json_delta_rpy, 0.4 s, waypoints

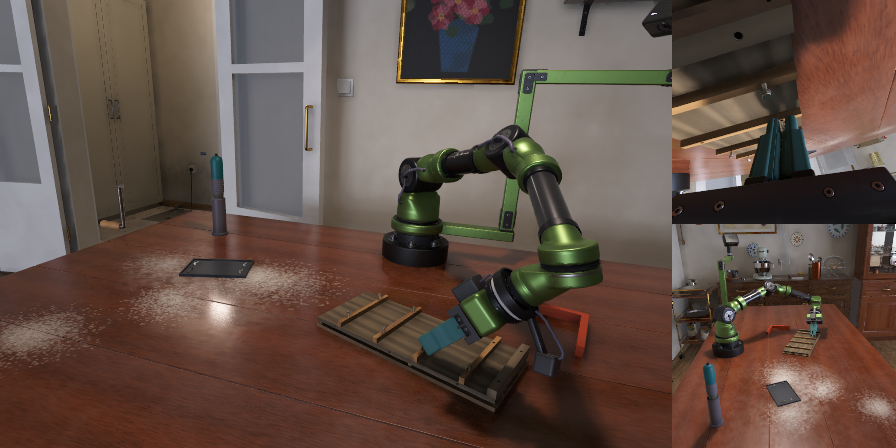R 485 94 47, -19 -66 -73, 92 -38 11, 6. Camera 1030 119 371, -91 -30 -27, -32 95 3

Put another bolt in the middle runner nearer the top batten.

{"arm": {"position": {"x": -0.1, "y": 0.4, "z": -3.5}, "grip": 0.00}}
